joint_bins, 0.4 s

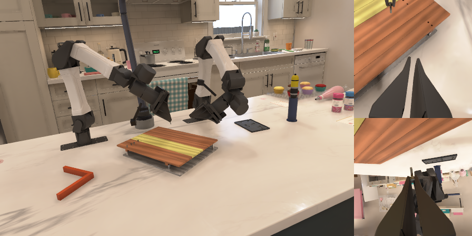R joints 51 -6 128 8 73 -17, 279 26 107, 24 76 -60, -96 26 -6, 6. L joints 3 14 118 70 40 56, 278 135 106, -28 -76 -59, -91 40 -9, 8. Camera 1169 -317 412, -88 38 -30, 41 91 -7

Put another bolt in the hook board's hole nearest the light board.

85 109 135 190 89 64 15 119 114 129 130 150 55 26
